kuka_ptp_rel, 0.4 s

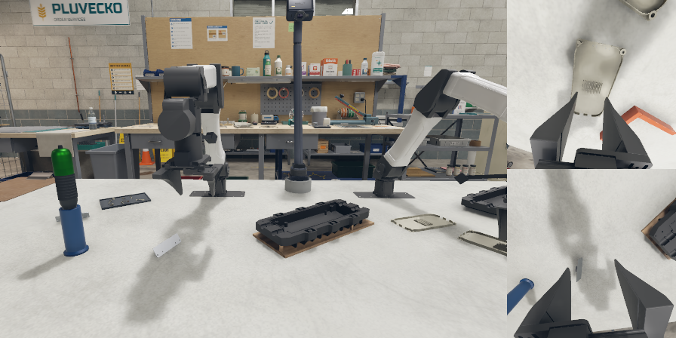R joints 1 28 71 84 90 4, 400 -294 118, -4 -1 -100, 6 100 -1, 75. L joints -17 33 80 61 91 16, 439 406 40, 9 5 -99, -54 84 0, 46. Camera 1019 -143 312, -97 -3 -22, -3 100 0

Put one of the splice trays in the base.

L: PTP_REL {A1 0.01, A2 0.64, A3 3.10, A4 -4.17, A5 0.00, A6 0.48}
L: GRIP(46.4)
